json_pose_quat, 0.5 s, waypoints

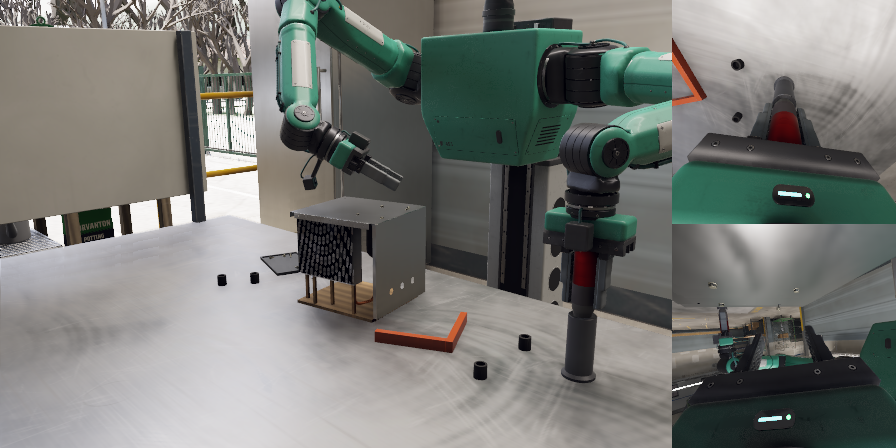R 508 86 242, -51 70 -50, -79 -61 -4, 60. L 544 487 124, 1 0 -100, -8 100 0, 34. Camera 1343 864 438, -64 -73 -24, -75 67 -3
{"right": {"position": [0.508, 0.086, 0.242], "rotation": [0.237, -0.782, 0.371, 0.442], "gripper": 0.060}, "left": {"position": [0.544, 0.487, 0.124], "rotation": [0.007, -0.042, 0.999, 0.002], "gripper": 0.034}}

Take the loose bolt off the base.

{"right": {"rotation": [0.238, -0.782, 0.370, 0.441]}, "left": {"position": [0.542, 0.487, 0.124], "rotation": [0.006, -0.046, 0.999, -0.003], "gripper": 0.060}}
